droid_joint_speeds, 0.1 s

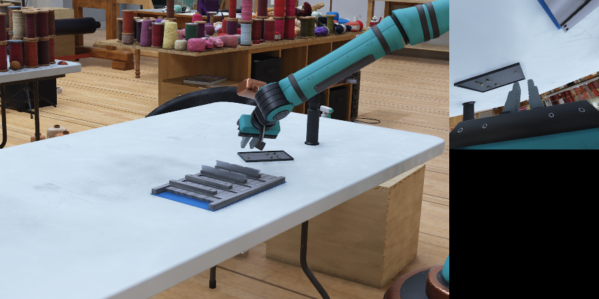R joints -29 4 119 -58 49 109, 696 191 56, 60 -41 -69, 64 76 11, 17. Base. Camera -409 1958 572, 54 -80 -25, -83 -56 2

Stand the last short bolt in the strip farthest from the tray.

[0.05, 0.04, 0.10, -0.21, -0.15, 0.23, 0.89, 0.000, 0.000, 0.00]
